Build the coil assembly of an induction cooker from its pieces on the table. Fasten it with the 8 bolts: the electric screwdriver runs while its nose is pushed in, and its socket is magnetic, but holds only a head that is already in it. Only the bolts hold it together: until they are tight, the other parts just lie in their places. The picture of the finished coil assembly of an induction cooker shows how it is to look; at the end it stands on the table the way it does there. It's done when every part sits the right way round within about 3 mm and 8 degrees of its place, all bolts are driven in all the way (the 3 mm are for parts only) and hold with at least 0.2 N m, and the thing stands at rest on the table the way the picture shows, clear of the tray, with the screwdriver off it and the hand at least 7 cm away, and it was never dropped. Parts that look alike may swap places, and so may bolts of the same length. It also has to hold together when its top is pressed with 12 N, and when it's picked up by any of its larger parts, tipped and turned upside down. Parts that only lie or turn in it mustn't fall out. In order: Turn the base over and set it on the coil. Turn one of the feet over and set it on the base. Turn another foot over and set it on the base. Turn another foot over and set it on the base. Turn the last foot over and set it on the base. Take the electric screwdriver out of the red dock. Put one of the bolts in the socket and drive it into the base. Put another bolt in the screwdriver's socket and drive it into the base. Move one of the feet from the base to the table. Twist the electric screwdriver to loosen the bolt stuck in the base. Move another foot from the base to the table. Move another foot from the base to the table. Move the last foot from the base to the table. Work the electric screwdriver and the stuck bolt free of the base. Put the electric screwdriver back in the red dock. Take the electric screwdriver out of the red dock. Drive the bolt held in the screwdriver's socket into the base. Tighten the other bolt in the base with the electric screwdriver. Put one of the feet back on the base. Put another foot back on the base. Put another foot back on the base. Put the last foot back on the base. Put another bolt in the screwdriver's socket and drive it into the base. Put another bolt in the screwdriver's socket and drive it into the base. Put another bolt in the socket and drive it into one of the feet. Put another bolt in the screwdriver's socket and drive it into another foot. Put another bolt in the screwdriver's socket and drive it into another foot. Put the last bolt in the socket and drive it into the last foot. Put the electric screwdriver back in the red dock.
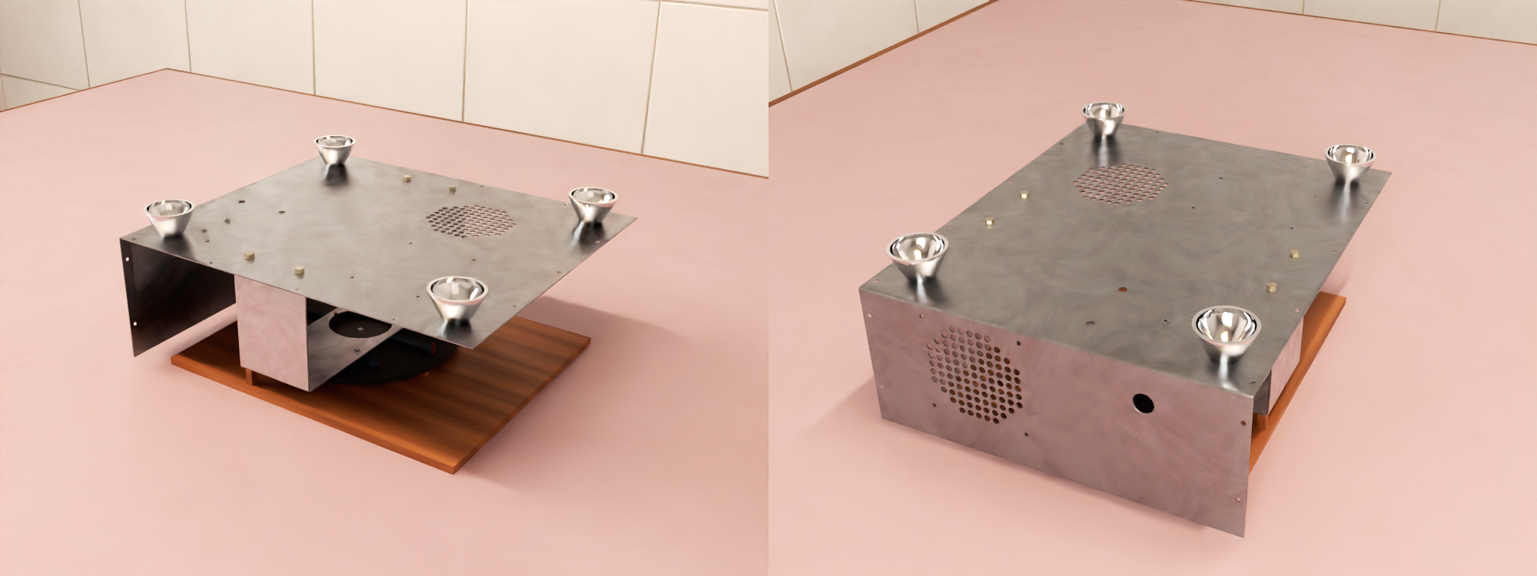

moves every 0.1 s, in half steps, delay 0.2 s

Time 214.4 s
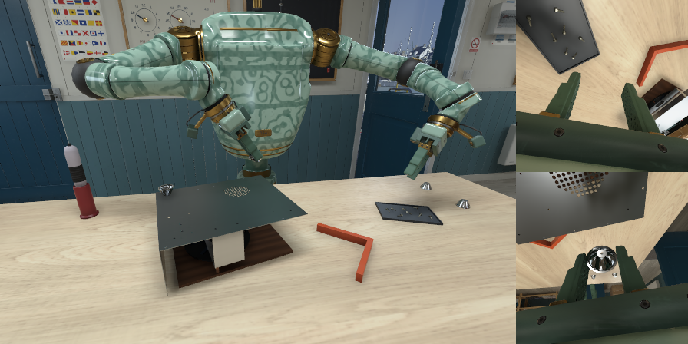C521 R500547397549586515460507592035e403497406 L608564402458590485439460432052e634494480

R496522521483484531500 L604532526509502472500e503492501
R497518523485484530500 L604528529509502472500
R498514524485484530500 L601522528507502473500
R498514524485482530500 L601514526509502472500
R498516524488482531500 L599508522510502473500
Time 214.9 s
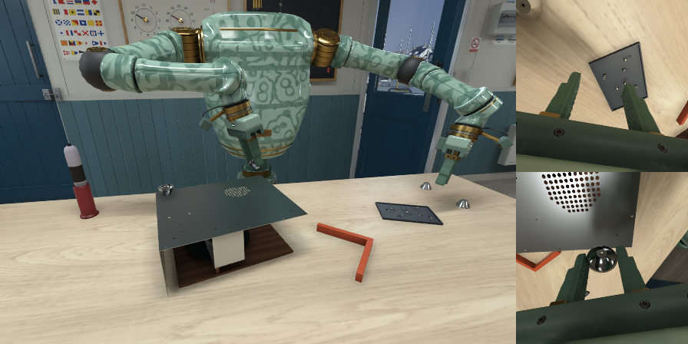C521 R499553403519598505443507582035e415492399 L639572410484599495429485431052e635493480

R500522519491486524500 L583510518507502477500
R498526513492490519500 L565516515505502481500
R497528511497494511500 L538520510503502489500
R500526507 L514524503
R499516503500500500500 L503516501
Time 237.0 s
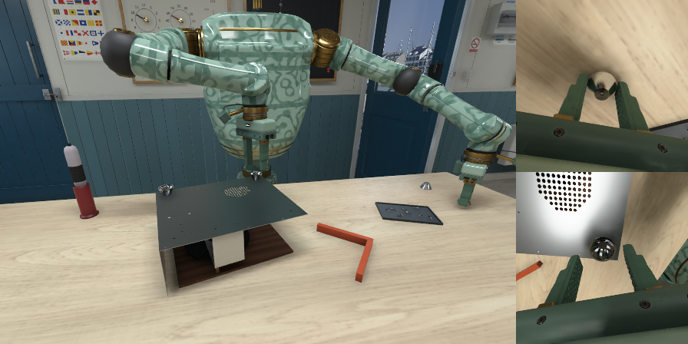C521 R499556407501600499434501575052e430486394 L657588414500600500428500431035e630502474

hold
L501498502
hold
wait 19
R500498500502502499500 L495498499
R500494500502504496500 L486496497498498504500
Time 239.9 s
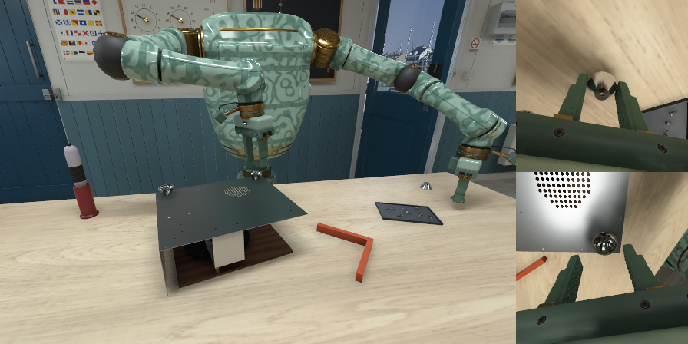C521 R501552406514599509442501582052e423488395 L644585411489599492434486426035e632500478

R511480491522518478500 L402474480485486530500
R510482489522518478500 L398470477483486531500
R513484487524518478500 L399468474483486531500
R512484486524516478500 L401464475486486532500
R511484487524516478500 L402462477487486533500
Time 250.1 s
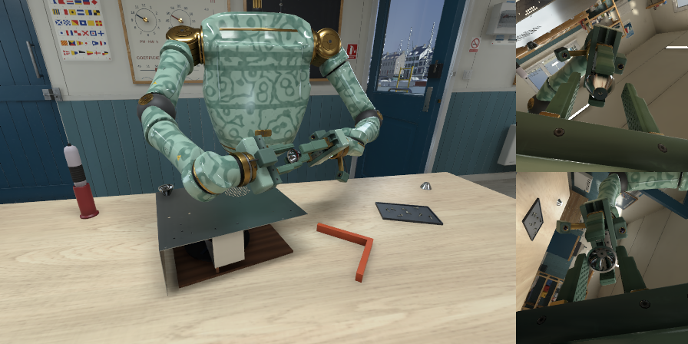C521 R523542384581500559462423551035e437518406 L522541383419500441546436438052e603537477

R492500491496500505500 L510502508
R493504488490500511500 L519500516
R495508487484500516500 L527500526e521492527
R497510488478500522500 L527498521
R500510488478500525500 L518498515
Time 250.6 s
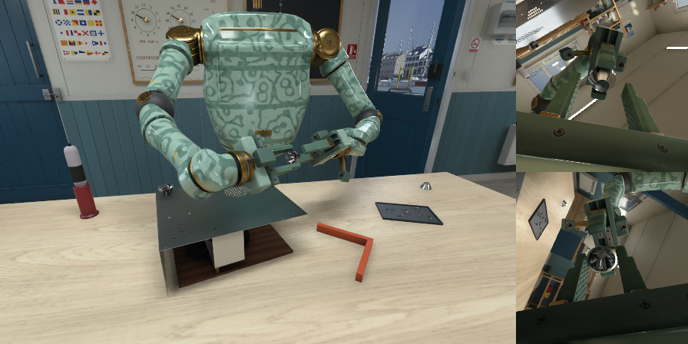C521 R521543381580511559468424557035e435516404 L526542386419500441546436438052e606536481

R499512487478498525500 L510498508
R499514487476498526500
R502512487476500526500
R500512488476500526500
R498510485477498528500
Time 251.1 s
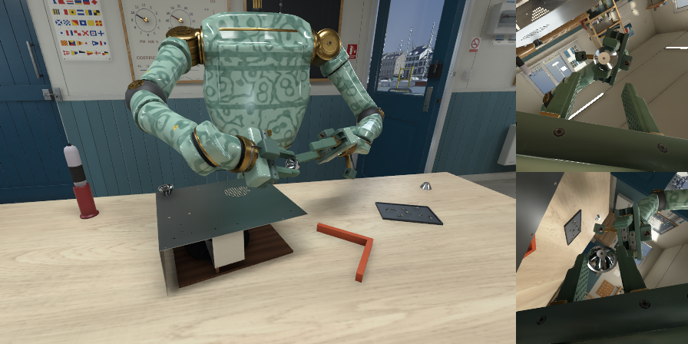C521 R522546378574539554483432571035e433509400 L528542388419500441546436438052e607535484

R498510485477498528500
R498512485476498526500
R498512485478498525500
R497510483479498527500
R497510483477496528500
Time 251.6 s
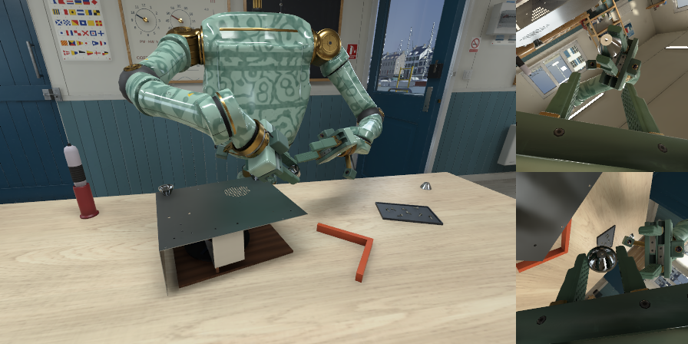C521 R521550373558570542499449586035e435500397 L528542388419500441546436438052e607535484

R498510485477496528500
R496508486477498528500
R496508486479498527500
R498508485479496527500
R495508484479496527500
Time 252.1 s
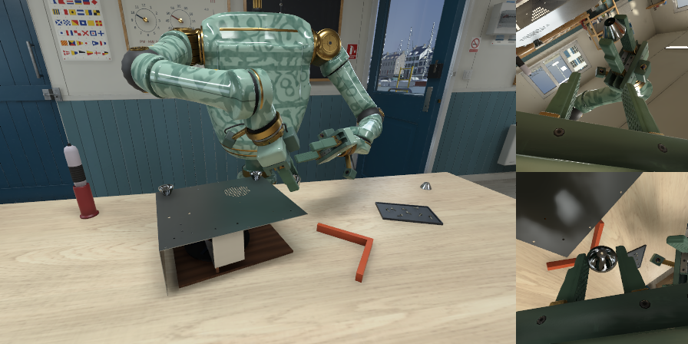C521 R521553369536589526507470595035e441492394 L528542388419500441546436438052e607535484

R492508484477496528500
R492510484477496528500
R495512484480496528500
R496514486482498525500
R498518489485498521500
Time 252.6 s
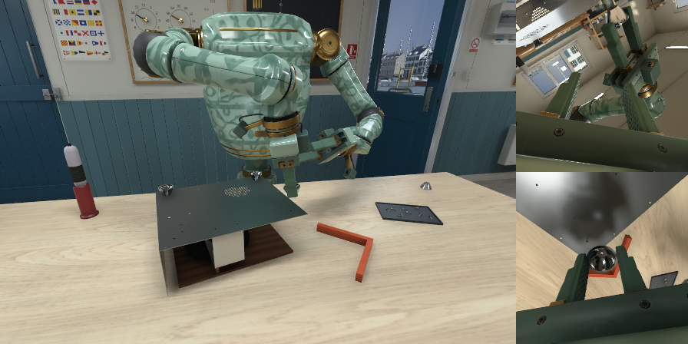C521 R519556364511599507508492599035e451485393 L528542388419500441546436438052e607535484

R498522492489498513500
R498524497
R497516499
hold
hold
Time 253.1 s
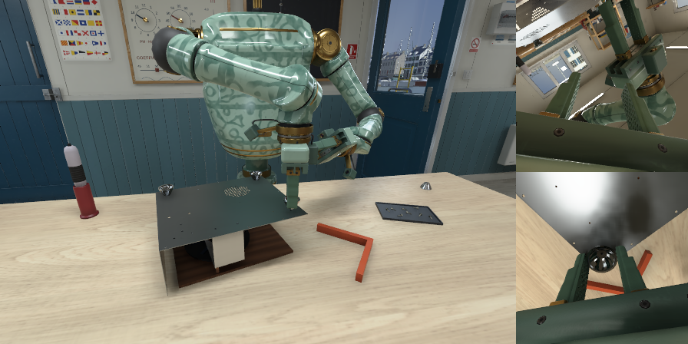C521 R519562362500600499508501600035e457486394 L528542388419500441546436438052e607535484

R501500502
hold
hold
hold
hold
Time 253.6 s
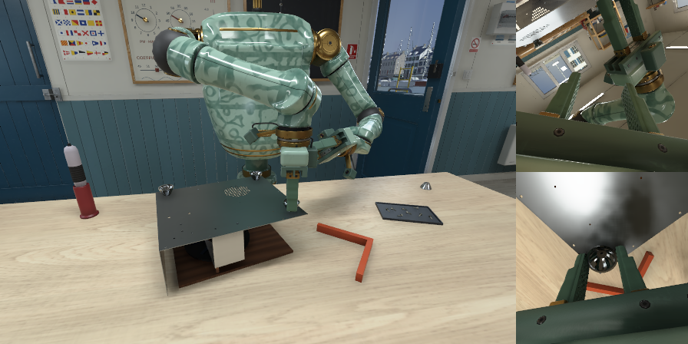C521 R519562362501600499508500600035e457486394 L528542388419500441546436438052e607535484

hold
hold
hold
hold
hold
hold
hold
hold
hold
hold
hold
hold
hold
hold
hold
hold
hold
hold
hold
hold
hold
hold
hold
hold
hold
hold
hold
hold
hold
hold
R498500501
hold
hold
R500500500
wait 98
R499500503500500500517
hold
hold
hold
R500494500 L503500501499500498494
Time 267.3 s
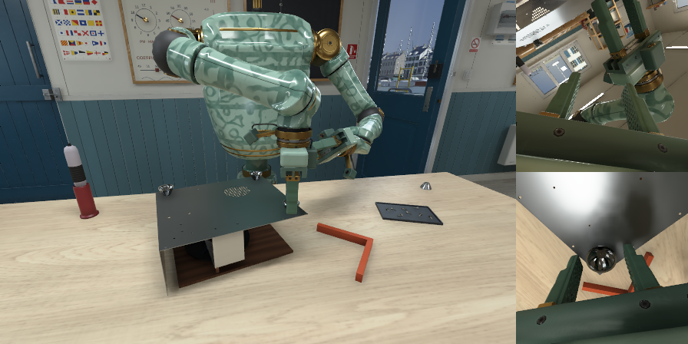C521 R519563363501600499508500600052e457486394 L528542388419500441546436438052e607535484

R500482500 L510504506500500496500
R498472501501500497500 L522508510504500491500
R498468501504500491500 L538514517507500484500
R498472504508502481500 L555520525508500479500
R496480505512502474500 L575528532510502473500
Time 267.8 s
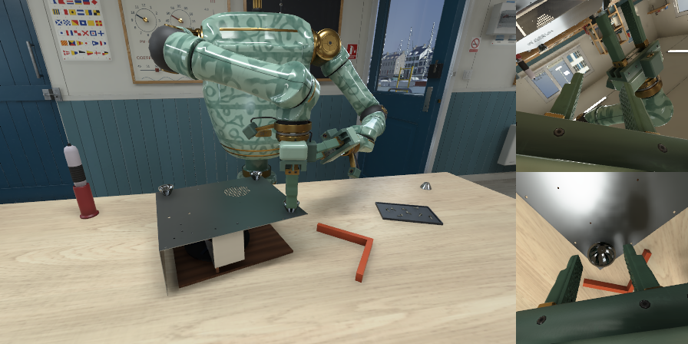C521 R518558363504600501508499600052e454484393 L534544390420507441541434437046e613531485

R496488505517502469500 L586536539512504469500e567420523
R496490505517504466500 L590540546514502466500
R496492505515504467500 L592542548514502466500
R495492503515502467500 L593536547514504466500
R496492505517502466500 L599532545514506466500
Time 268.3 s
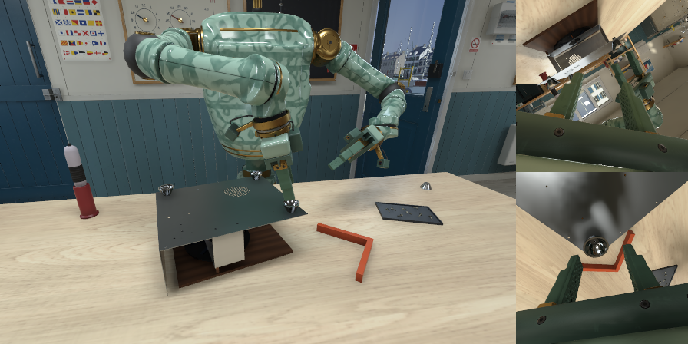C521 R517554364531594514508483598052e439489393 L557553401425537445520433428046e629510492

R494490506517504466500 L598530546514506466500
R494490506517504466500 L598532551514506466500
R494488506517502466500 L597534554514506466500
R495488503517502466500 L599534553515508467500
R494488501517502466500 L598534551517508466500
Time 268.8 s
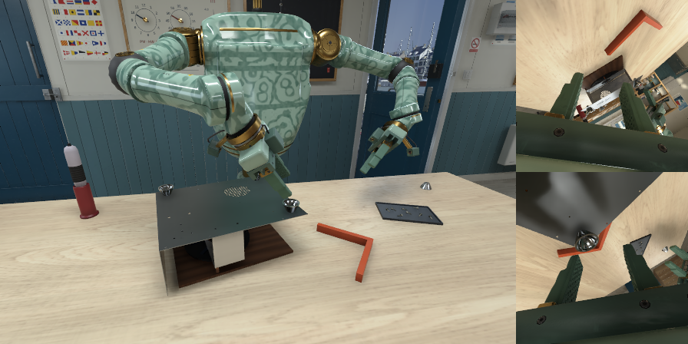C521 R516551365562574528501464593052e429498397 L586563416441568457494443418046e636490499

R493486504517502466500 L600534550517508466500
R493486504518502468500 L599534548517508466500
R492488502518502468500 L600536550517508466500
R493488504518500468500 L597534549518508468500
R493488504518500468500 L595530550518508468500
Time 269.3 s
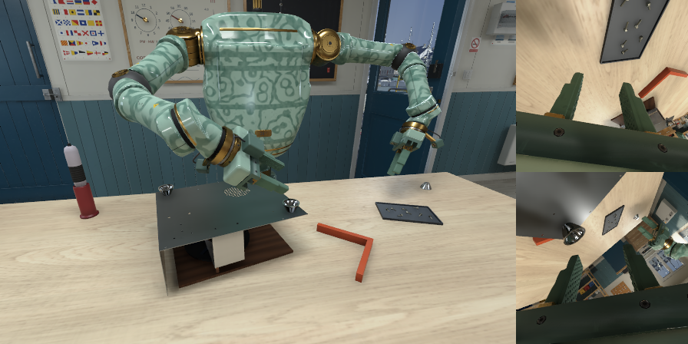C521 R514547365580548536490451587052e426507401 L611572429461588471474460412046e637480502

R492486502517502466500 L597524549518510468500
R490484503517502466500 L596520547521510469500
R490484503518500468500 L596514547521510469500
R489486502518500468500 L590514546519508470500
R491486501517500469500 L573516536516506476500
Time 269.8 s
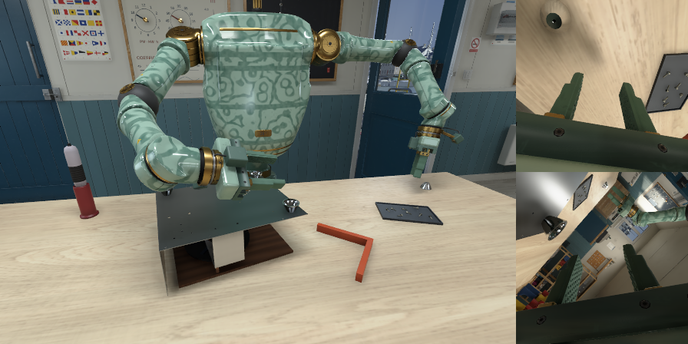C521 R511544365590515541474442577052e429514404 L638578442487599491458486410046e637477503

R491488501516500472500 L553522526511506484500
R495492503512498481500 L527528514507504491500
R498494504506498490500 L506528506
R498496501502500496500 L498516501501500497500
hold
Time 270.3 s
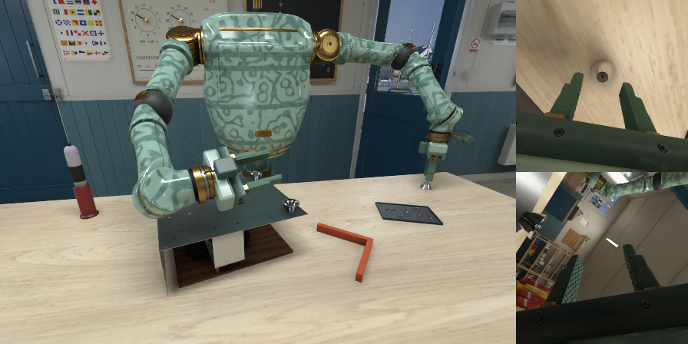C521 R509541366590491542461440570052e436517405 L650584448499600501453500412046e637482502

hold
hold
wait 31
L500502500
L503508501
L504514500498500501500
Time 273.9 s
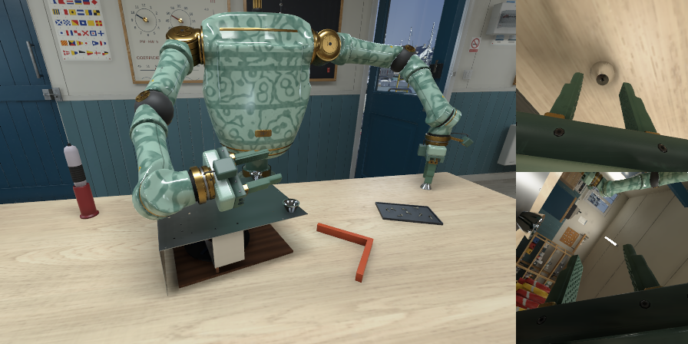C521 R509541366590490542461439570052e436517405 L650585448500600501453501412046e637483502

L502522499
L500526500
L500520500
L500514500
L500510500
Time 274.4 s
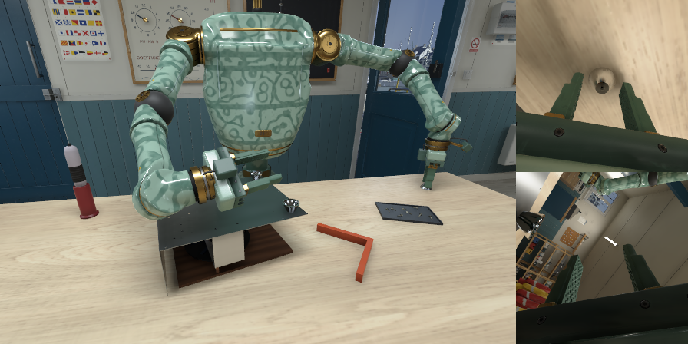C521 R509541365590490542461439570052e436517405 L650591448500600500453500412046e636488501

L500506500
hold
hold
R501500502
hold
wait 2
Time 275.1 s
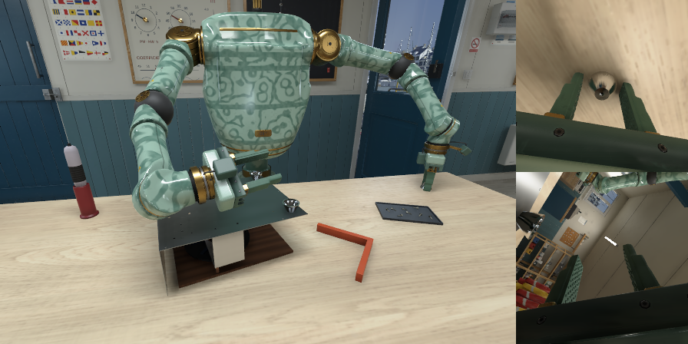C521 R509541366590490542461440570052e436517405 L650592448500600500453500412046e636489501

L500502500500500500491
hold
L501502502500500500492
hold
hold
hold
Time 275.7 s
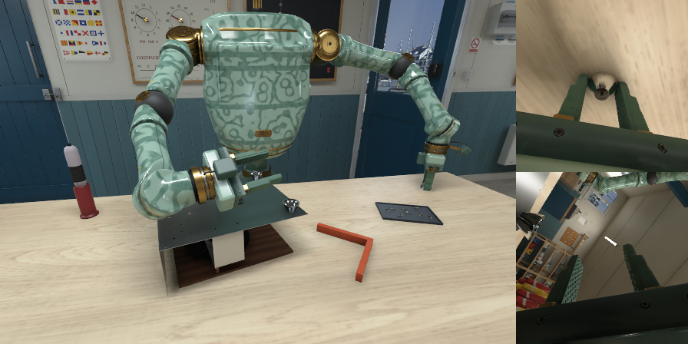C521 R509541366590490542461440570052e436517405 L650592448500600500453500412035e636489501

hold
L498500501500500500497
L498498501
L498494501
L499488503
L501484502
L501482502
L500482500
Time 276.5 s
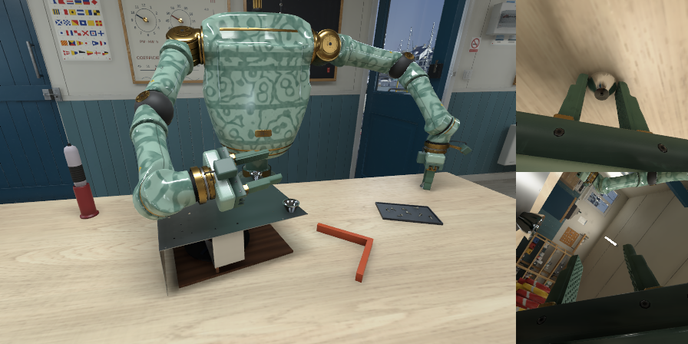C521 R509541366590490542461440570052e436517405 L650590448500600500453500412035e637487501

L500482500
hold
L500496500
hold
hold
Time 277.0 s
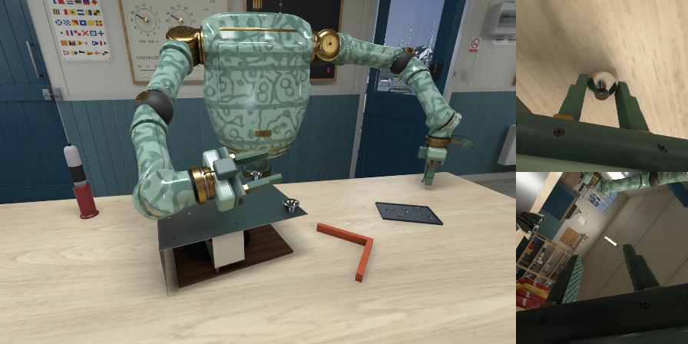C521 R509541366590490542461439570052e436517405 L650587448500600500453500412035e637485501

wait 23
L499498498
L491498493499500503500
L479498489497500507500
L461496481494500510500
L442496469493500516500
L423494457490500522500
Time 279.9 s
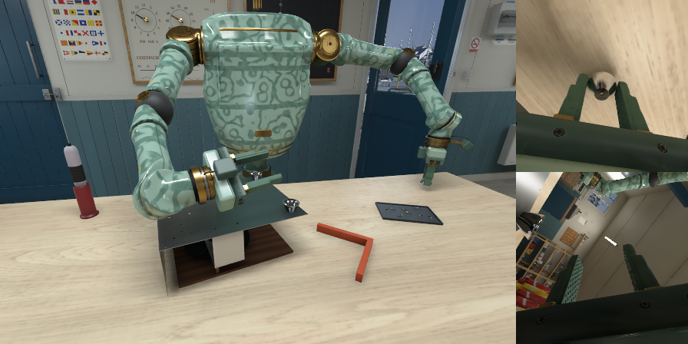C521 R509541366590490542461439570052e436517405 L644586445494600497454495412035e637485501

L412490450489500525500
L407480446488500526500
L408474448488500526500
L412470450488500526500
L413468452488500526500
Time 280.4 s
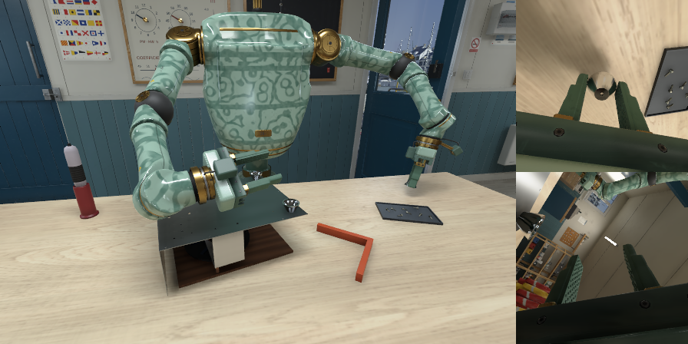C521 R509541366590490542461439570052e436517405 L620582430471595487457475413035e636490499

L413468452488500526500
L409466449488500526500
L410464447488500526500
L414464446489500525500e490530476
L414466446489500525500
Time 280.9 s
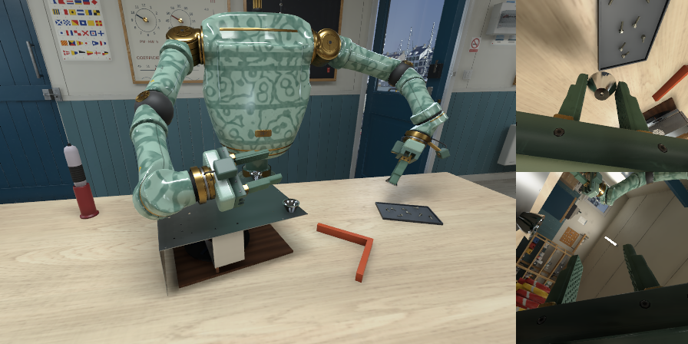C521 R509541366590490542461439570052e436517405 L598574417451584477465457417035e634498495

L412466446488500526500
L415466448488500526500
L417464452487500524500
L416462453487500524500
L412464450489500525500
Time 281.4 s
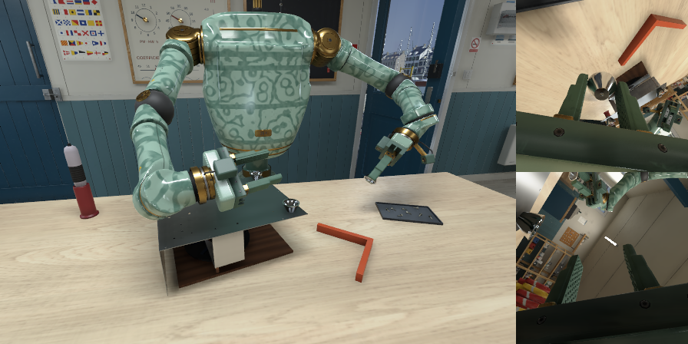C521 R509541366590490542461439570052e436517405 L574565402433567469477441423035e629509487

L413466447489500525500
L414466446488500526500
L415464451488500526500
L414462454488498526500e458538460
L415462455488498523500
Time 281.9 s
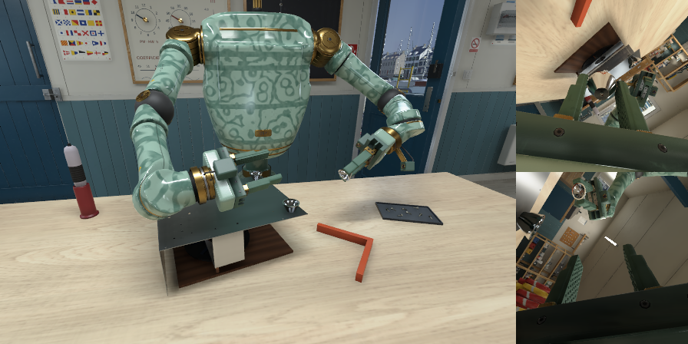C521 R509541366590490542461439570052e436517405 L550555388419545464492429430035e619522476

L413460456488500523500
L417462454487500524500
L421466454488498523500
L431470459492498521500
L444476466491498517500
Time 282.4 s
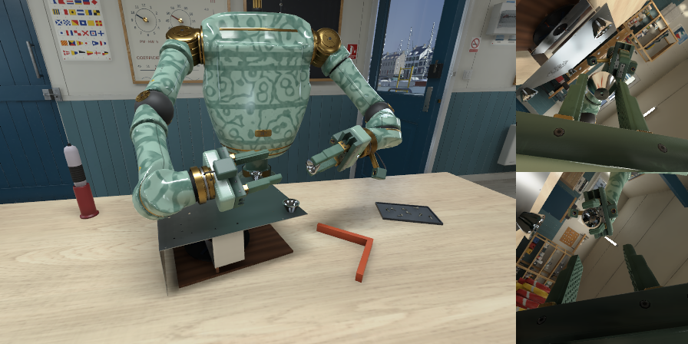C521 R509541366590490542461439570052e436517405 L525544374411519459511422439035e603532464

L463484478493498511500
L482490490497500507500
L493496497
hold
L500500500500498500500
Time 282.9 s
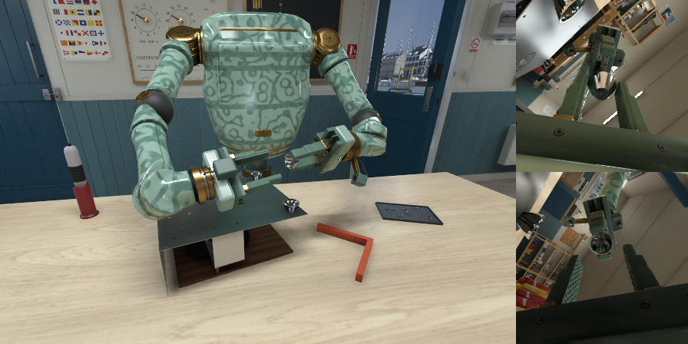C521 R509541366590490542461439570052e436517405 L518541369409511459517421442035e594536459

hold
hold
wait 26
R504498502
R513498506
R523496512500498500500
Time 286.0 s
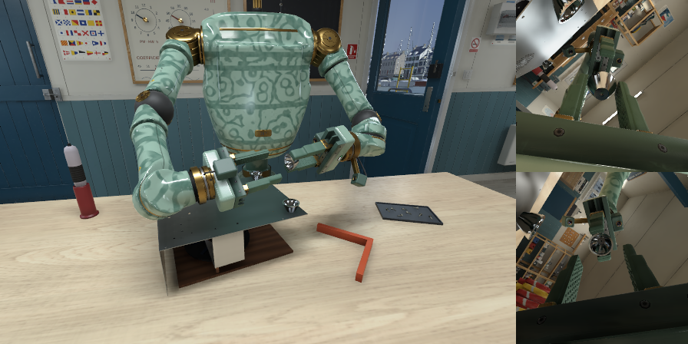C521 R510541366590490542461440570052e436517405 L518541369410511458518421442035e594536460

R533496515
R535496516498498501500
R530498515
R522498510
R513498506
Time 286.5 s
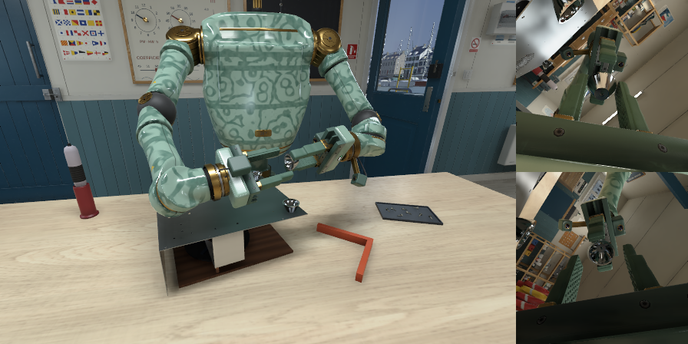C521 R518540369590491543461440569052e438518406 L518541369410511458518421442035e594536460

R504500502500498500478
hold
hold
L499498503
R498498501500500500494
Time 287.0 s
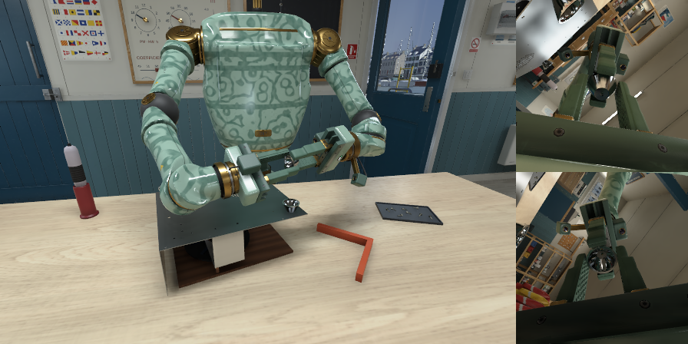C521 R519540370589491544460440569035e439518406 L517541369410511458518421442035e594536460

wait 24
L501498502500502500517
hold
hold
L500500500
hold
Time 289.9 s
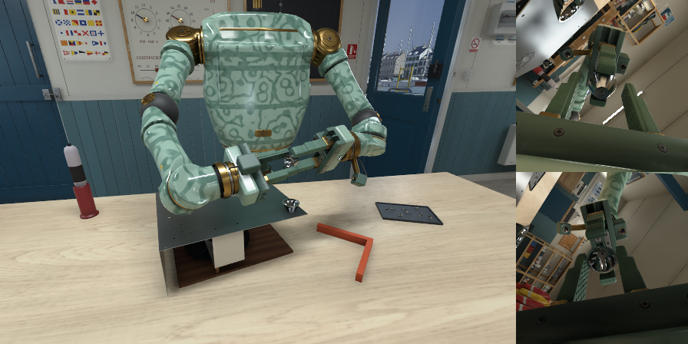C521 R519540370589491544460440569035e439518406 L518541369410511459517421441052e594536459

R491500496498500501500 L505498504
R480502491495500503500 L515496510
R473506486490500511500 L525496515
R469508483484500519500 L535496519
R466508483479500524500 L530496515
R465508481476500526500 L520496509
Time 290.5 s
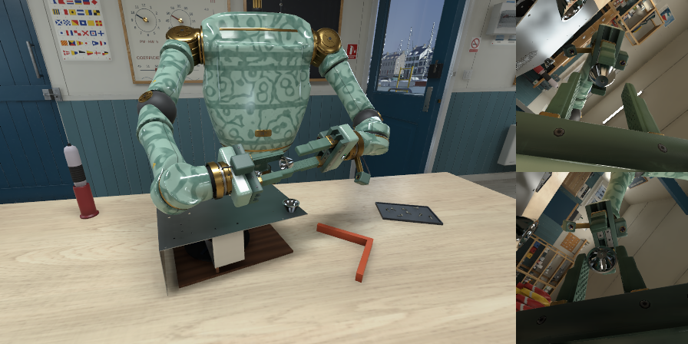C521 R514542367590502544465442574035e435515404 L523540372410511459517421441052e597535463

R463510480477498528500
R463510480477498528500
R462508479477498528500 L501500502
R462506479477496528500
R461506477477496528500
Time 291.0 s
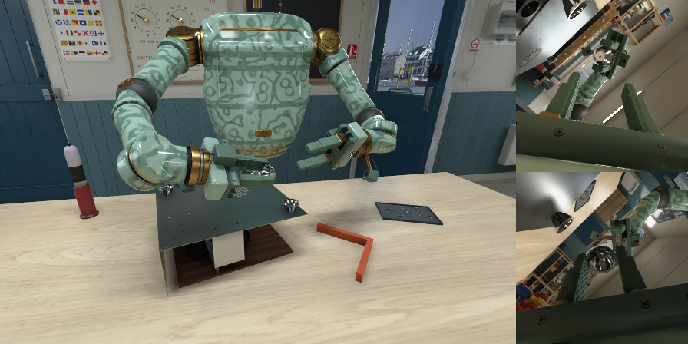C521 R505544362586531542477452584035e425507401 L525540373410511459517421441052e599535464

R459508478477496528500
R459508478478494529500
R462508479480494528500 L498498501
R463506480480494528500
R462504479478494529500
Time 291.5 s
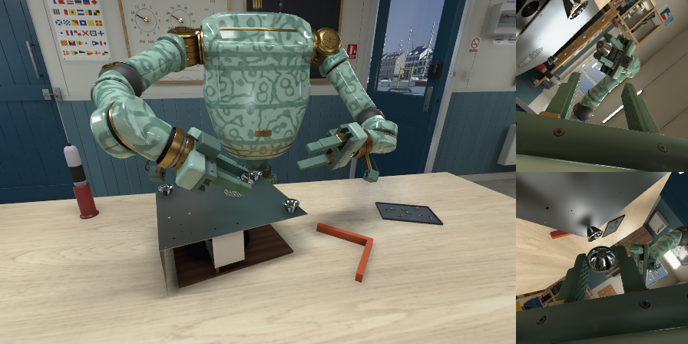C521 R494547355572560535484466593035e421498399 L526540373410511459517421441052e599535464

R461504477478492529500
R458506476480492528500
R458506476480492528500
R458506476481492530500
R459508478481492530500
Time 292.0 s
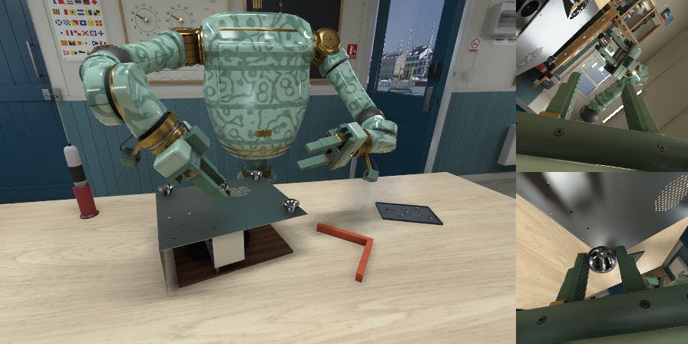C521 R483549349550583524485481597035e419490397 L525540373410511459517421441052e599535464

R460510480481492530500
R461512481482492529500
R463516480483490531500
R464518482483490531500
R466520483484492528500
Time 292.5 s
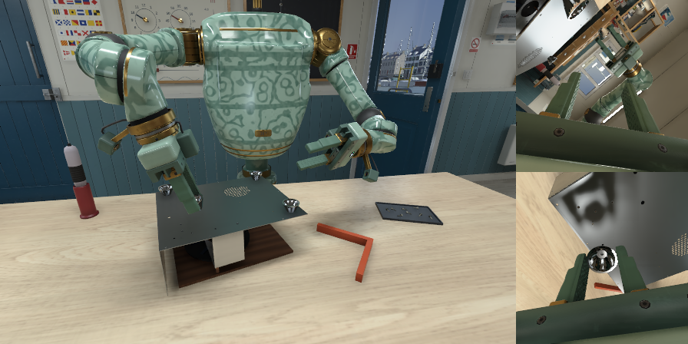C521 R471553342520598509479495598035e420485396 L525540373410511459517421441052e599535464

R476524487487494522500
R485528490493496516500
R492528495496498509500
R497524502
R498514504
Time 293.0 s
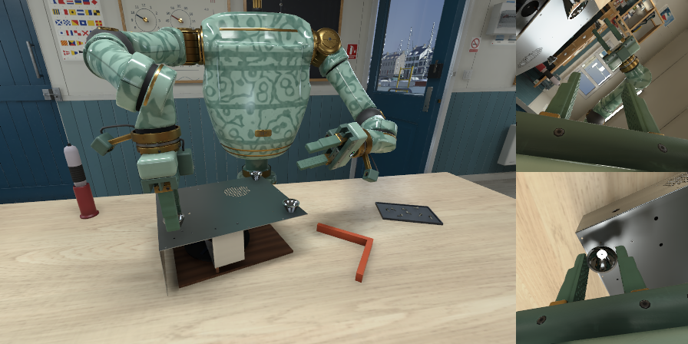C521 R465559339502600501475500597035e423485395 L525540373410511459517421441052e599535464

hold
hold
hold
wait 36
R497500499
R497502499
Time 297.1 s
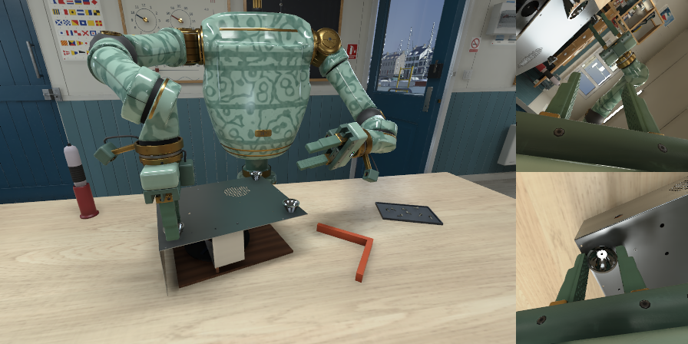C521 R465562339501600500475500597035e423486395 L525540373410511459517421441052e599535464

R498502501
R500502500
hold
R501500502
hold
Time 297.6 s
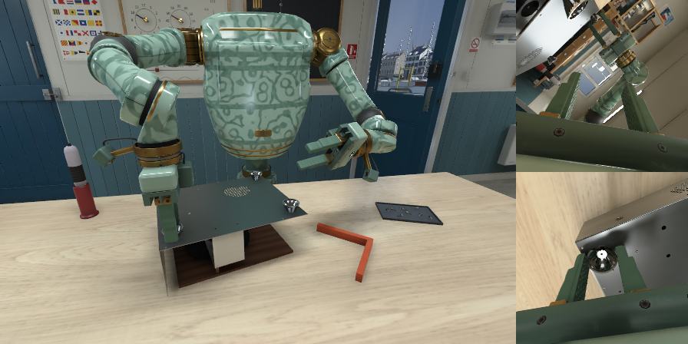C521 R464563338501600500475500597035e423487395 L525540373410511459517421441052e599535464

hold
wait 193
R498500501500500500517
hold
hold
hold
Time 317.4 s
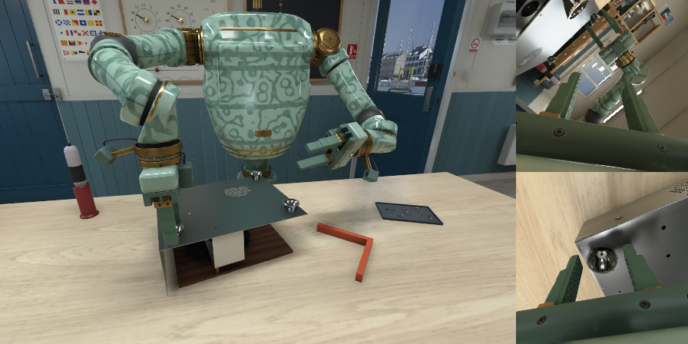C521 R464563339501600500475500597052e423487395 L525540373410511459517421441052e599535464

R501492502 L501494502
R503480501 L501484502e513492499
R502470499 L499476503
R500470500 L499476503
R498476501 L500482500
L500490500
